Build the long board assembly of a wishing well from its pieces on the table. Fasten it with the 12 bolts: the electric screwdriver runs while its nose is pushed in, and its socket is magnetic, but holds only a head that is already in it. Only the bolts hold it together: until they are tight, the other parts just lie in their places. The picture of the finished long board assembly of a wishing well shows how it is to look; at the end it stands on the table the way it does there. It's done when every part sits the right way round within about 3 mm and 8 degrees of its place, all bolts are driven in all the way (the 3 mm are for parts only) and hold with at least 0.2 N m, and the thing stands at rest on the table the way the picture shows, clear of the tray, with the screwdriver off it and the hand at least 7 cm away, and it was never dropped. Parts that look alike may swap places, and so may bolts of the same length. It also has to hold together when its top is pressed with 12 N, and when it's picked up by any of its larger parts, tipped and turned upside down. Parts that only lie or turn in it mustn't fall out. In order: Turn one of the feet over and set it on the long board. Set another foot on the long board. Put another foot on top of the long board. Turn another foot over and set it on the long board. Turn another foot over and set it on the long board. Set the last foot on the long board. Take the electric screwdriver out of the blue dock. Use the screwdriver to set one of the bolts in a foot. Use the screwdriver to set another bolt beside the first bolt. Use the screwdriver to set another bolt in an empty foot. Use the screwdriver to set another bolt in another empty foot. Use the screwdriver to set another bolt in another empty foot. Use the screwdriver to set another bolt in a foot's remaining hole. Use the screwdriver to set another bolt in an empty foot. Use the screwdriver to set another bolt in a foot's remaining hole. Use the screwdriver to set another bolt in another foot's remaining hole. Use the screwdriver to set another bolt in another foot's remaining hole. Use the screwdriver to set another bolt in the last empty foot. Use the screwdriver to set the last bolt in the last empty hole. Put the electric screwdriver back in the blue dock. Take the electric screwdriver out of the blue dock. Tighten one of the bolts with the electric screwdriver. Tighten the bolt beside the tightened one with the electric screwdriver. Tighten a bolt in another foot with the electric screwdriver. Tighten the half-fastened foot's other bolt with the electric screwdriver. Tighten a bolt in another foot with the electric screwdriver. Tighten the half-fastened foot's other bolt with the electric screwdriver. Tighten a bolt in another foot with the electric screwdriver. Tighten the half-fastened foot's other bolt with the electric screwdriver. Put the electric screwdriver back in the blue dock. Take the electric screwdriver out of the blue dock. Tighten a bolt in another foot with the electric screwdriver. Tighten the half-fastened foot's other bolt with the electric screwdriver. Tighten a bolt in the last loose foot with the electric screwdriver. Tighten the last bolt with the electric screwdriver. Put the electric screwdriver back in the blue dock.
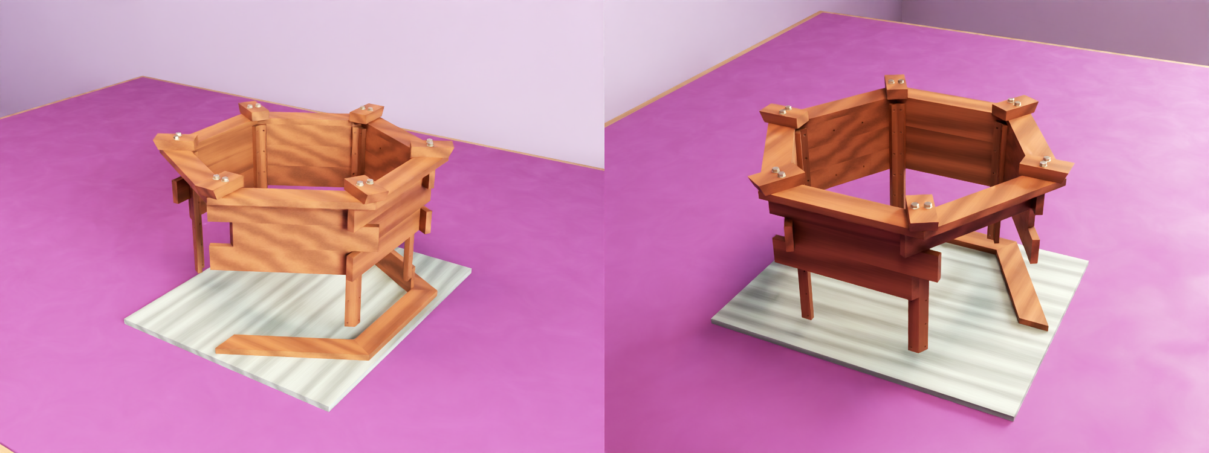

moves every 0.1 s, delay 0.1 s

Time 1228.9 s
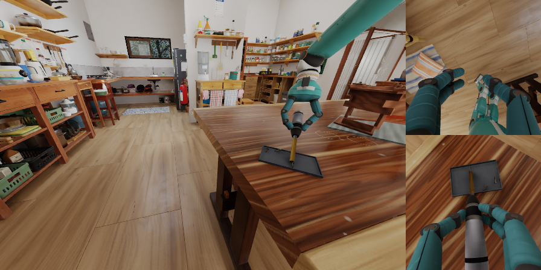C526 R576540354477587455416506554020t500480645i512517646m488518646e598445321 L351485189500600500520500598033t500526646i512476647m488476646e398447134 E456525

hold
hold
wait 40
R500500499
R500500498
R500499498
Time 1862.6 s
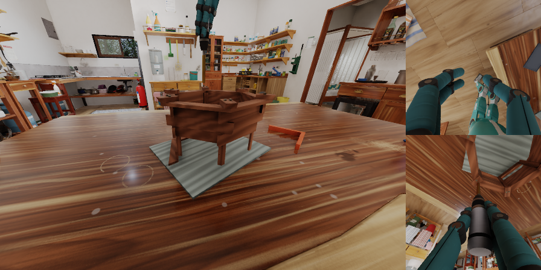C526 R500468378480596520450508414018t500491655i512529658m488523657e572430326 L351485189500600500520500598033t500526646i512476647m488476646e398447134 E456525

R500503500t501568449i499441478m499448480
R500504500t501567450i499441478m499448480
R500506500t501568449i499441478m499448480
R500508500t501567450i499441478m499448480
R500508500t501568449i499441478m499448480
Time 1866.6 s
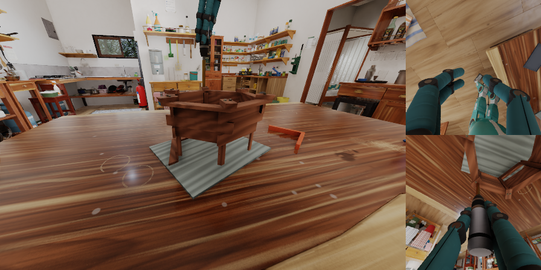C526 R500472378479596520450507414018t500491655i512528658m488523657e573431326 L351485189500600500520500598033t500526646i512476647m488476646e398447135 E456525

Rt501568449i499441478m499448480
Rt501568450i499441478m499448480
Rt501568449i499441478m499448480
R500502501t501568450i499441478m499448480
R499499501t501568449i499441478m499448480
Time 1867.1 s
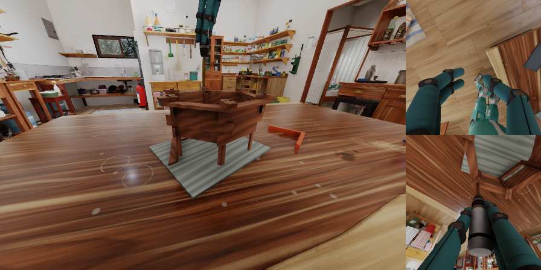C526 R500472378479596520450507414018t500491655i512528658m488523657e573431326 L351485189500600500520500598033t500526646i512476647m488476646e398447135 E456525

R499496500t501568450i499441478m499448480
R500492500t501568449i499441478m499448480
R500487500t501568450i499441478m499448480
R499484499t501568449i499441478m499448480
R500489499t501568450i499441478m499448480
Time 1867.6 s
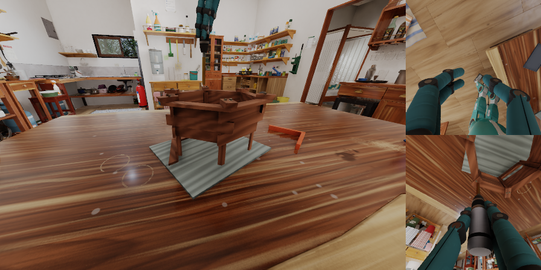C526 R500469378480596520450507414018t500491655i512528658m488523657e572430326 L351485189500600500520500598033t500526646i512476647m488476646e398447134 E456525

Rt501568449i499441478m499448480
Rt501568450i499441478m499448480
Rt501568449i499441478m499448480
Rt501568450i499441478m499448480
Rt501568449i499441478m499448480
Rt501568450i499441478m499448480
Rt501568449i499441478m499448480
Rt501568450i499441478m499448480
Rt501568449i499441478m499448480
Rt501568450i499441478m499448480
Rt501568449i499441478m499448480
Rt501568450i499441478m499448480
Rt501568449i499441478m499448480
Rt501568450i499441478m499448480
Rt501568449i499441478m499448480
Rt501568450i499441478m499448480
Rt501568449i499441478m499448480
Rt501568450i499441478m499448480
Rt501568449i499441478m499448480
Rt501568450i499441478m499448480
Rt501568449i499441478m499448480
Rt501568450i499441478m499448480
Rt501568449i499441478m499448480
Rt501568450i499441478m499448480
Rt501568449i499441478m499448480
Rt501568450i499441478m499448480
Rt501568449i499441478m499448480
Rt501568450i499441478m499448480
Rt501568449i499441478m499448480
Rt501568450i499441478m499448480
Rt501568449i499441478m499448480
Rt501568450i499441478m499448480
Rt501568449i499441478m499448480
Rt501568450i499441478m499448480
Rt501568449i499441478m499448480
Rt501568450i499441478m499448480
Rt501568449i499441478m499448480
Rt501568450i499441478m499448480
Rt501568449i499441478m499448480
Rt501568450i499441478m499448480
Rt501568449i499441478m499448480
Rt501568450i499441478m499448480
Rt501568449i499441478m499448480
Rt501568450i499441478m499448480
Rt501568449i499441478m499448480
Rt501568450i499441478m499448480
Rt502568449i499441478m499448480
Rt501568450i499441478m499448480
Rt502568449i499441478m499448480
Rt501568450i499441478m499448480
Rt502568449i499441478m499448480
Rt502568450i499441478m499448480
Rt502568449i499441478m499448480
Rt502568450i499441478m499448480
Rt502568449i499441478m499448480
Rt502568450i499441478m499448480
Rt502568449i499441478m499448480
Rt502568450i499441478m499448480
Rt502568449i499441478m499448480
Rt502568450i499441478m499448480
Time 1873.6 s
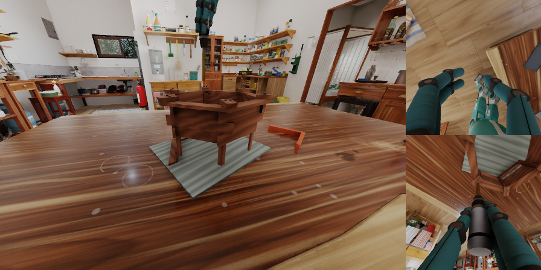C526 R500466378480596520450507414018t500491655i512528658m488523657e571429325 L351485189500600500520500598033t500526646i512476647m488476646e398447134 E456525

Rt502568449i499441478m499448480
Rt502568450i499441478m499448480
Rt502568449i499441478m499448480
Rt502568450i499441478m499448480
Rt502568449i499441478m499448480
Rt502568450i499441478m499448480
Rt502568449i499441478m499448480
Rt502568450i499441478m499448480
Rt502568449i499441478m499448480
Rt502568450i499441478m499448480
Rt502568449i499441478m499448480
Rt502568450i499441478m499448480
Rt502568449i499441478m499448480
Rt502568450i499441478m499448480
Rt502568449i499441478m499448480
Rt502568450i499441478m499448480
Rt502568449i499441478m499448480
Rt502568450i499441478m499448480
Rt502568449i499441478m499448480
Rt502568450i499441478m499448480
Rt502568449i499441478m499448480
Rt502568450i499441478m499448480
Rt502568449i499441478m499448480
Rt502568450i499441478m499448480
Rt502568449i499441478m499448480
Rt502568450i499441478m499448480
Rt502568449i499441478m499448480
Rt502568450i499441478m499448480
Rt502568449i499441478m499448480 B500499497
Rt502568450i499441478m498448480 B501496486
Rt502568449i499441478m498448480 B502491472
R501500502t502568450i499441478m498448480 B502487458
Rt502568449i499441478m498448480 B502483445
Rt502568450i499441478m498448480 B503480436
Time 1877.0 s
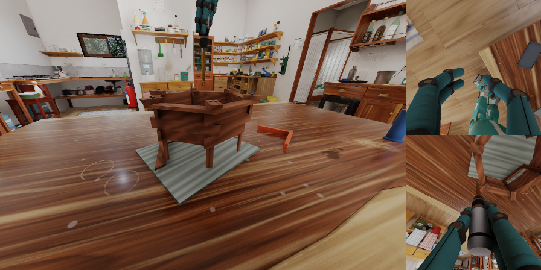C526 R500466378480596520450507414018t500491655i512528658m488523657e571429325 L351485189501600500520500598033t500526646i512476647m488476646e398447135 E456525

Rt502568449i499441478m498448480 B503478431
Rt502568450i499441478m498448480 B503477428
Rt502568449i499441478m498448480 B503478428
Rt502568450i499441478m498448480 B503479431
Rt502568449i499441478m498448480 B503481438
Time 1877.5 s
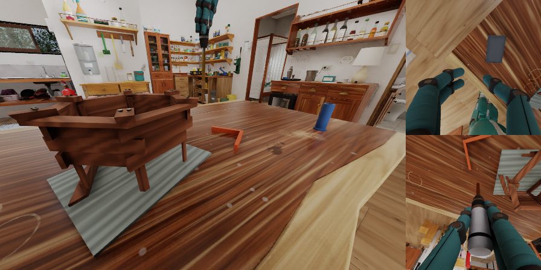C526 R500466378480596520450507414018t500491655i512528658m488523657e571429325 L351485189501600500520500598033t500526646i512476647m488476646e398447134 E456525

Rt502568450i499441478m498448480 B502484448
Rt502568449i499441478m498448480 B502488461
Rt502568450i499441478m498448480 B501492474
Rt502568449i498441478m498448480 B501497489
Rt502568450i498441478m498448480
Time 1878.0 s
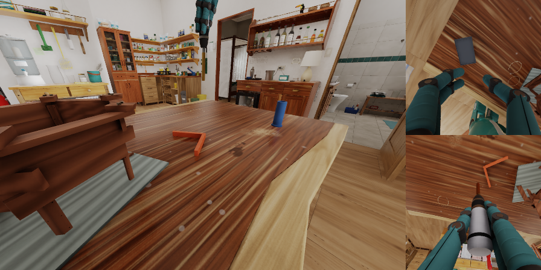C526 R500466378480596519450507414018t500491655i512528658m488523657e571429325 L351485189500600500520500598033t500526646i512476647m488476646e397447134 E456525

Rt502568449i498441478m498448480
Rt502568450i498441478m498448480
Rt502568449i498441478m498448480
Rt502568450i498441478m498448480
Rt502568449i498441478m498448480
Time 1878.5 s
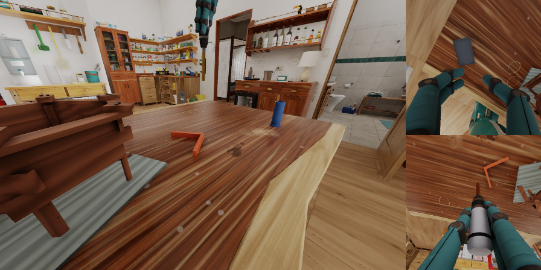C526 R500466378480596520450507414018t500491655i512528658m488523657e571429325 L351485189500600500520500598033t500526646i512476647m488476646e398447134 E456525

Rt502568450i498441478m498448480
Rt502568449i498441478m498448480
Rt502568450i498441478m498448480
Rt502568449i498441478m498448480
Rt502568450i498441478m498448480
Rt502568449i498441478m498448480
Rt502568450i498441478m498448480
Rt502568449i498441478m498448480
Rt502568450i498441478m498448480
Rt502568449i498441478m498448480
Rt502568450i498441478m498448480
Rt502568449i498441478m498448480
Rt502568450i498441478m498448480
Rt502568449i498441478m498448480
Rt502568450i498441478m498448480
Rt502568449i498441478m498448480
Rt502568450i498441478m498448480
Rt502568449i498441478m498448480
Rt502568450i498441478m498448480
Rt502568449i498441478m498448480
Rt502568450i498441478m498448480
Rt502568449i498441478m498448480
Rt502568450i498441478m498448480
Rt502568449i498441478m498448480
Rt502568450i498441478m498448480
Rt502568449i498441478m498448480
Rt502568450i498441478m498448480
Rt502568449i498441478m498448480
Rt502568450i498441478m498448480
Rt502568449i498441478m498448480
Rt502568450i498441478m498448480
Rt502568449i498441478m498448480
Rt502568450i498441478m498448480
Rt502568449i498441478m498448480
Rt502568450i498441478m498448480
Rt502568449i498441478m498448480
Rt502568450i498441478m498448480
Rt502568449i498441478m498448480
R501496500t502568450i498441478m498448480
R503486500500501500500t502568449i498441478m498448480
R510480501500502500500t502568450i498441478m498448480
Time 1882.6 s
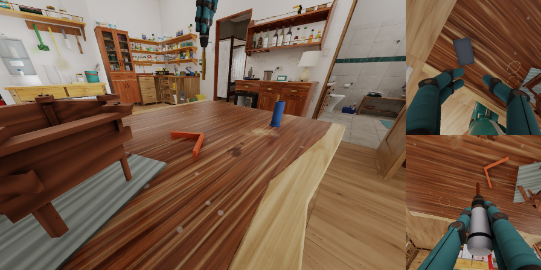C526 R500465378480596520450507414018t500491655i512528658m488523657e571429325 L351485189500600500520500598033t500526646i512476647m488476646e398447134 E456525

R526487505500504500500t502568449i498441478m498448480
R541498510500505500500t502568450i498441478m498448480
R547506513500506500500t502568449i498441478m498448480
R548510514499507500500t502568450i498441478m498448480
R548512514499507500500t502568449i498441478m498448480
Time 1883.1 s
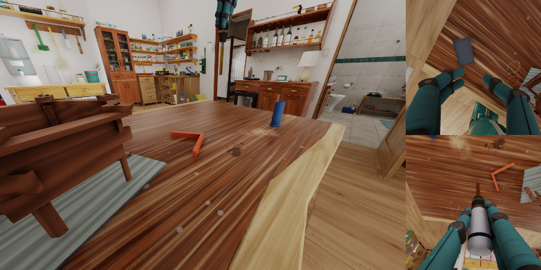C526 R516462382481596521444507418018t500491655i512528658m488523657e579431324 L351485189500600500520500598033t500526646i512476647m488476646e398447134 E456525

R547512514500506500500t502568450i498441478m498448480
R548511513500506500500t502568449i498441478m498448480
R548510513500507499500t502568450i498441478m498448480
R548510513500507499500t502568449i498441478m498448480
R548511513500507500500t502568450i498441478m498448480
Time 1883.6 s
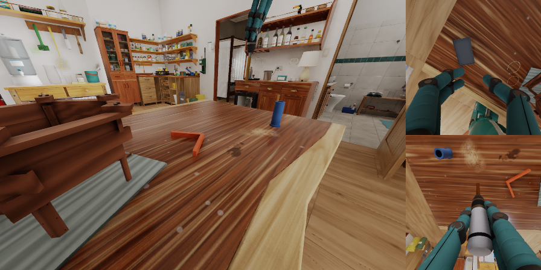C526 R544469391485596523433507426017t500491655i512528658m488523657e593439321 L351485189500600500520500598033t500526646i512476647m488476646e398447134 E456525

R549511514500507500500t502568449i498441478m498448480
R549510514500507500500t502568450i498441478m498448480
R547510513500506500500t502568449i498441478m498448480e509505495
R544509512500506500500t502568450i498441478m498448480
R540508510500506499500t502568449i498441478m498448480
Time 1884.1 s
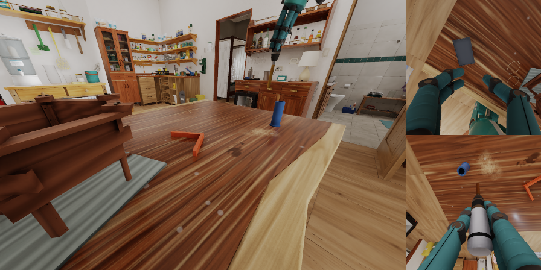C526 R571475399487596524424506435017t500491655i512528658m488523657e600445319 L351485189500600500520500598033t500526646i512476647m488476646e398447134 E456525

R534507509500505500500t502568450i498441478m498448480
R527510507500504500500t502568449i498441478m498448480
R519513505500503499500t502568450i498441478m498448480
R511514502t502568449i498441478m498448480
R504511500t502568450i498441478m498448480
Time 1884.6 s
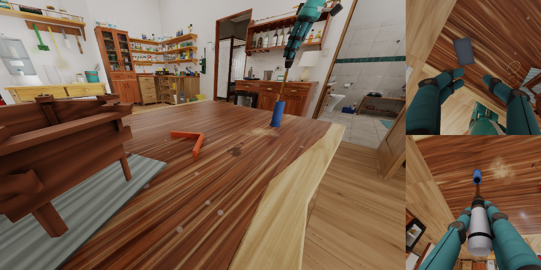C526 R586481403490596525420506441017t500491655i512528658m488523657e602446318 L351485189500600500520500598033t500526646i512476647m488476646e398447134 E456525

R501506500t502568449i498441478m498448480
Rt502568450i498441478m498448480
Rt502568449i498441478m498448480
Rt502568450i498441478m498448480
Rt502568449i498441478m498448480
Rt502568450i498441478m498448480
Rt502568449i498441478m498448480
Rt502568450i498441478m498448480
Rt502568449i498441478m498448480
Rt502568450i498441478m498448480
Rt502568449i498441478m498448480
Rt502568450i498441478m498448480
Rt502568449i498441478m498448480
Rt502568450i498441478m498448480
Rt502568449i498441478m498448480
Rt502568450i498441478m498448480
Rt502568449i498441478m498448480
Rt502568450i498441478m498448480
Rt502568449i498441478m498448480
Rt502568450i498441478m498448480
Rt502568449i498441478m498448480
Rt502568450i498441478m498448480
Rt502568449i498441478m498448480
Rt502568450i498441478m498448480
Rt502568449i498441478m498448480
Rt502568450i498441478m498448480
Rt502568449i498441478m498448480
Rt502568450i498441478m498448480
Rt502568449i498441478m498448480
Rt502568450i498441478m498448480
Rt502568449i498441478m498448480
Rt502568450i498441478m498448480
Rt502568449i498441478m498448480
Rt502568450i498441478m498448480
Rt502568449i498441478m498448480
Rt502568450i498441478m498448480
Rt502568449i498441478m498448480
Rt502568450i498441478m498448480
Rt502568449i498441478m498448480
Rt502568450i498441478m498448480
Rt502568449i498441478m498448480
Rt502568450i498441478m498448480
Rt502568449i498441478m498448480
Rt502568450i498441478m498448480
Rt502568449i498441478m498448480
Rt502568450i498441478m498448480
Rt502568449i498441478m498448480
Rt502568450i498441478m498448480
Rt502568449i498441478m498448480
Rt502568450i498441478m498448480
Rt502568449i498441478m498448480
Rt502568450i498441478m498448480
Rt502568449i498441478m498448480
Rt502568450i498441478m498448480
Rt502568449i498441478m498448480
Rt502568450i498441478m498448480
Rt502568449i498441478m498448480
Rt502568450i498441478m498448480
Rt502568449i498441478m498448480
Rt502568450i498441478m498448480
Rt502568449i498441478m498448480
R500502500t502568450i498441478m498448480
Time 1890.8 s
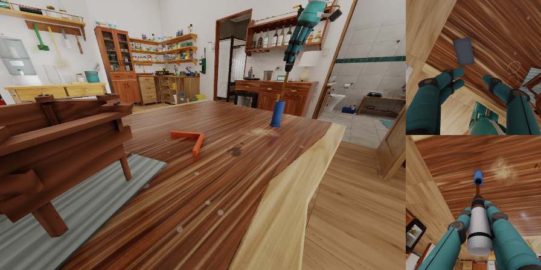C526 R586483403490596525420507441017t500491655i512528658m488523657e603447317 L351485189500600500520500598033t500526646i512476647m488476646e398447134 E456525

R500506500t502568449i498441478m498448480
R500509500499500501500t502568450i498441478m498448480
R499510500t502568449i498441478m498448480
R498513500t502568450i498441478m498448480
R499518499t502568449i498441478m498448480
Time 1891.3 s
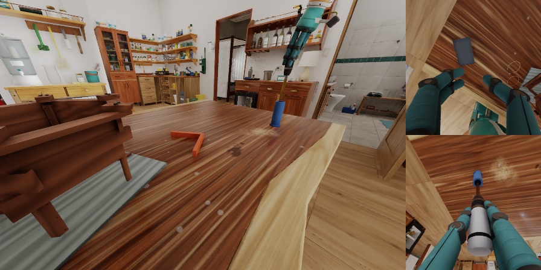C526 R586488403489596524420505441017t500491655i512528658m488523657e603448317 L351485189500600500520500598033t500526646i512476647m488476646e398447134 E456525

R500525499t502568450i498441478m498448480
R500531500t502568449i498441478m498448480
R499533501t502568450i498441478m498448480
R499529501t502568449i498441478m498448480
R500524499t502568450i498441478m498448480
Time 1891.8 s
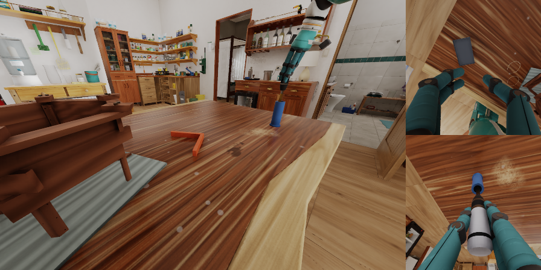C526 R586504404489596524419506441017t500491655i512528658m488523657e606451316 L351485189500600500520500598033t500526646i512476647m488476646e398447134 E456525

R500519499t502568449i498441478m498448480
R500513499t502568450i498441478m498448480
R500507499t502568449i498441478m498448480e498496500
R501503499t502568450i498441478m498448480
Rt502568449i498441478m498448480
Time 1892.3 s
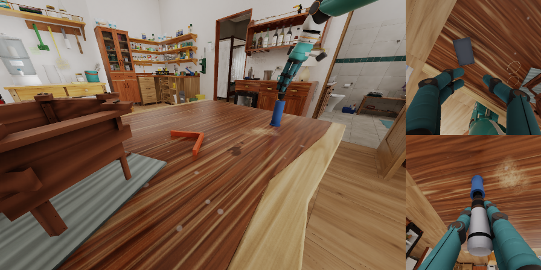C526 R586511403489597524419506441017t500491655i512528658m488523657e606449316 L351484189501600500520500598033t500526646i512476647m488476646e398445135 E456525

R499497501500500500500t502568450i498441478m498448480
Rt502568449i498441478m498448480
Rt502568450i498441478m498448480
Rt502568449i498441478m498448480
Rt502568450i498441478m498448480
Rt502568449i498441478m498448480
Rt502568450i498441478m498448480
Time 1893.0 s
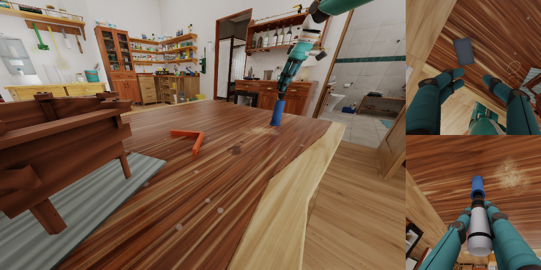C526 R586510403489597524419506441017t500491655i512528658m488523657e605449316 L351484189500600500520500598033t500526646i512476647m488476646e398446135 E456525

Rt502568449i498441478m498448480
Rt502568450i498441478m498448480
Rt502568449i498441478m498448480
Rt502568450i498441478m498448480
Rt502568449i498441478m498448480
Rt502568450i498441478m498448480
Rt502568449i498441478m498448480
Rt502568450i498441478m498448480
Rt502568449i498441478m498448480
Rt502568450i498441478m498448480
Rt502568449i498441478m498448480
Rt502568450i498441478m498448480
Rt502568449i498441478m498448480
Rt502568450i498441478m498448480
Rt502568449i498441478m498448480
Rt502568450i498441478m498448480
Rt502568449i498441478m498448480
Rt502568450i498441478m498448480
Rt502568449i498441478m498448480
Rt502568450i498441478m498448480
Rt502568449i498441478m498448480
R500501500t502568450i498441478m498448480
R501502500t502568449i498441478m498448480
R501503500t502568450i498441478m498448480
R500504500t502568449i498441478m498448480
R500505500t502568450i498441478m498448480
R500505500t502568449i498441478m498448480
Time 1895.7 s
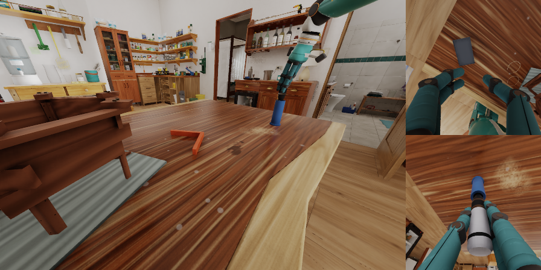C526 R586512404489597524419506441017t500491655i512528658m488523657e605449316 L351484189500600500520500598033t500526646i512476647m488476646e398446135 E456525

R500504500t502568450i498441478m498448480
R500503500t502568449i498441478m498448480
Rt502568450i498441478m498448480
Rt502568449i498441478m498448480
Rt502568450i498441478m498448480
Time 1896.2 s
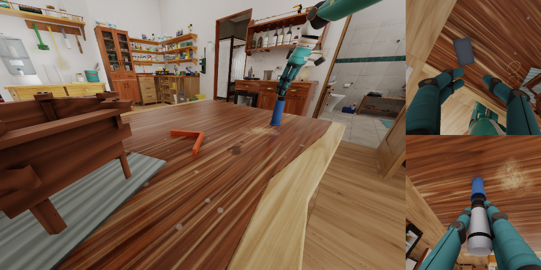C526 R586514404489597524419506441017t500491655i512528658m488523657e605449316 L351484189500600500520500598033t500526646i512476647m488476646e398446135 E456525

Rt502568449i498441478m498448480
R499501500t500543480i500491499m500487498
Rt500537485i500495500m500491499
Rt500511497i500509499m500507500
Rt500475503i500529495m500523498
R497500499t500441497i500539490m500540491
Rt500436493i500537490m500538491
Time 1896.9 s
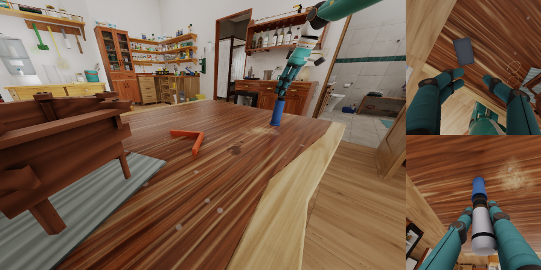C526 R586515404490596524419506441039t500485656i512542657m488539657e605449316 L351484189500600500520500598033t500526646i512476647m488476646e398446135 E456525

Rt500452489i500522492m500523492
Rt500478492i500512495m500511495
Rt500489495i500509495m500506496
hold
Ri500508496
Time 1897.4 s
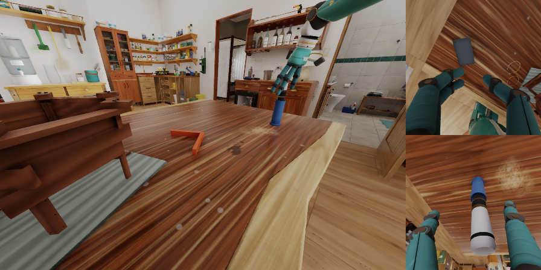C526 R586515404489597524419506441126t500426646i512567651m488571648e605449317 L351484189500600500520500598033t500526646i512476647m488476646e398446135 E456525

R501495497i500507496
R503487492t500501500i500507496m500501500
R506477487t500501500i500507496
R508468484
R508461482i500506496
